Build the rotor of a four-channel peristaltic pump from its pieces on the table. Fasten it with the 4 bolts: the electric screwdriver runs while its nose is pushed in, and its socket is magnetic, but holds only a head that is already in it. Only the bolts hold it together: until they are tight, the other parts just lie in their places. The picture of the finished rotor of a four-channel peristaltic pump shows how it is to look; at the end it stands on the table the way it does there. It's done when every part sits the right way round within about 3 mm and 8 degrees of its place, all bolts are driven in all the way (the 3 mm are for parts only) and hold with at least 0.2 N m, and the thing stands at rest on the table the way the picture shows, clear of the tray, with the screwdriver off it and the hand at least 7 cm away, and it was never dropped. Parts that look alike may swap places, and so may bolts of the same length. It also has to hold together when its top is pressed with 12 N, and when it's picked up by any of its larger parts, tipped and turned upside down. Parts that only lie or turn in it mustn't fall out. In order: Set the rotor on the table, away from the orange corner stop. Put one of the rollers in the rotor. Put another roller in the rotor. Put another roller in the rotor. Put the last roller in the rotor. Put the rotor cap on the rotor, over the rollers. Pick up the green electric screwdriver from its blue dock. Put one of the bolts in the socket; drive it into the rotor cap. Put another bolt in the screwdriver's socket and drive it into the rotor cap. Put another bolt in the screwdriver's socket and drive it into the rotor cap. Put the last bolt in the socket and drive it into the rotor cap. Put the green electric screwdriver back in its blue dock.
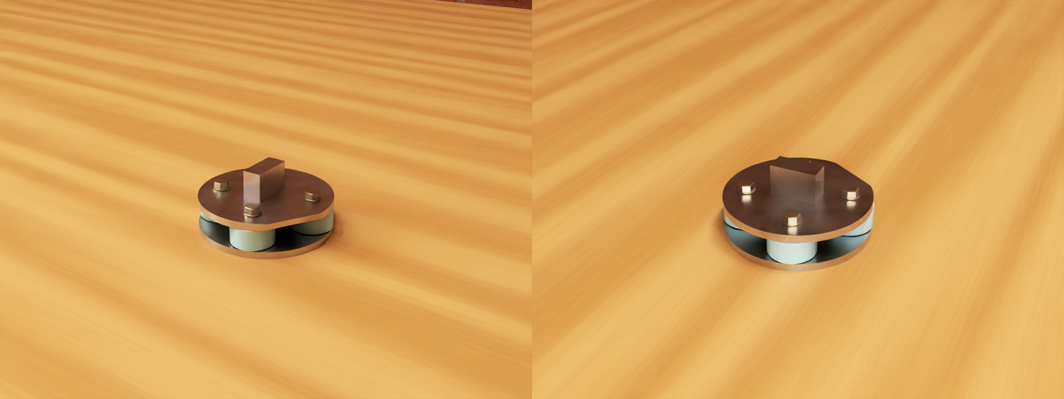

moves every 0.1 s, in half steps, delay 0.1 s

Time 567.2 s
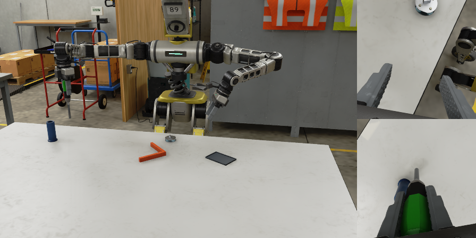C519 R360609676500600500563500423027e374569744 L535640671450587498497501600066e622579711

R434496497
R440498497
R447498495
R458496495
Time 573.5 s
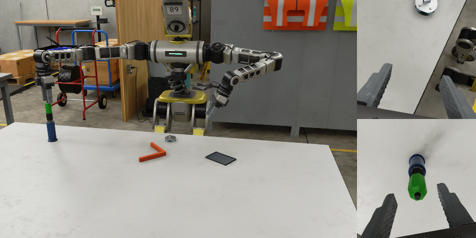C519 R339616675499600500563500422056e377570736 L535640671450587498497501600066e622579711

R501468498
R500484500
hold
hold
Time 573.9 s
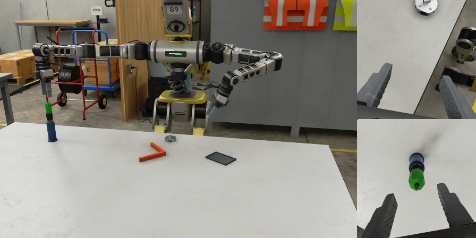C519 R340611675499600500563500422056e378568735 L535640671450587498497501600066e622579711

hold
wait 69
L497500501500500506500
L496498501499500515500
L494498500500500527500
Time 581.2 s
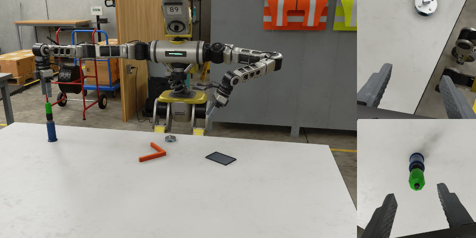C519 R339611675499600500563501422056e378568735 L534639672448585498497501600066e622579712

L492494499500500538500
L492492499500500546500
L492490499498500550500
L492490499496500549500
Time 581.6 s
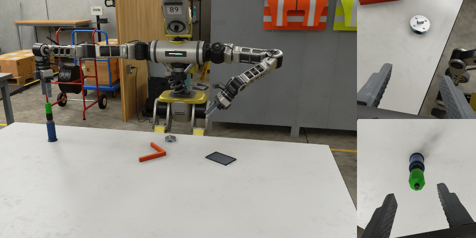C519 R339611675499600500563500422056e378568735 L533638672428570498497500600066e624576717

L494490498498500546500
L494492498499500535500
L496494499498500525500
L498496499498500514500
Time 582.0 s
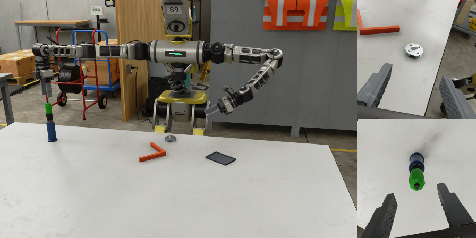C519 R340611675499600500563501422056e378568735 L531637672409542497497500600066e624577718

hold
hold
hold
hold
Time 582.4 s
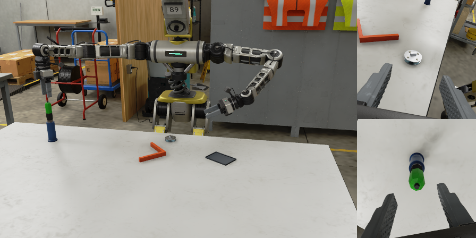C519 R339611675499600500563501422056e378568735 L531636672407538497497501600066e624578718

hold
hold
hold
hold
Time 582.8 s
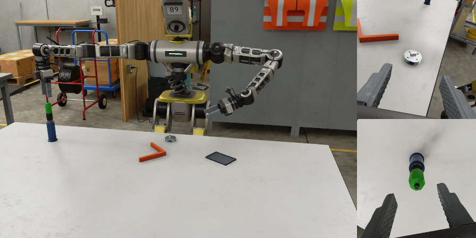C519 R339611675499600500563501422056e378568735 L531636672408538497497501600066e624578718

hold
hold
hold
hold
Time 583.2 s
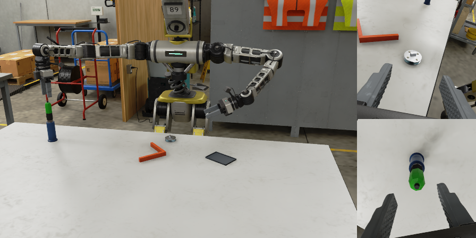C519 R339611675499600500563501422056e378568735 L531636672408538497497501600066e624578718

done
